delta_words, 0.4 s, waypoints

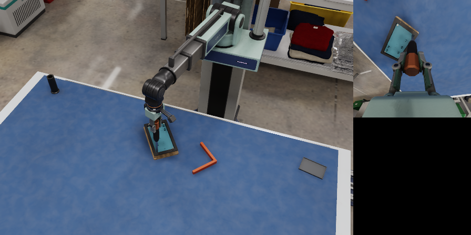R -75 1172 986, 0 100 2, -59 2 -81, 27. Base. Camera 1390, 1 75 66, 100 -1 0

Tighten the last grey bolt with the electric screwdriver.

R left 12 down 7 away 87 tipnear 26 tipright 3 close 27 B500500500
